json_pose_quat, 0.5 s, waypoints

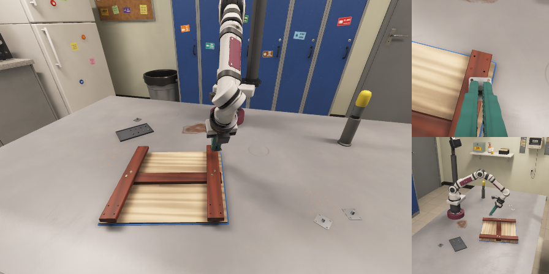R 361 34 83, -48 -23 -85, -44 90 1, 6. Camera 867 158 434, -81 -26 -52, -29 96 -2
{"arm": {"position": [0.361, 0.034, 0.083], "rotation": [0.270, 0.218, -0.936, 0.059], "gripper": 0.006}}

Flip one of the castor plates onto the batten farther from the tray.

{"arm": {"position": [0.361, 0.021, 0.063], "rotation": [0.272, 0.140, -0.951, 0.039], "gripper": 0.000}}
